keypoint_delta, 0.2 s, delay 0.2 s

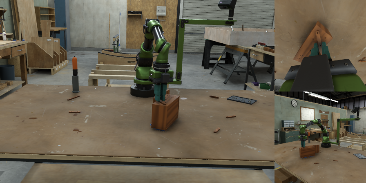R 108 341 1158, 0 100 1, -92 0 -40, 15. Camera 473, 1 26 97, 100 -3 0

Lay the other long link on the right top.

R470477512542500501460500494
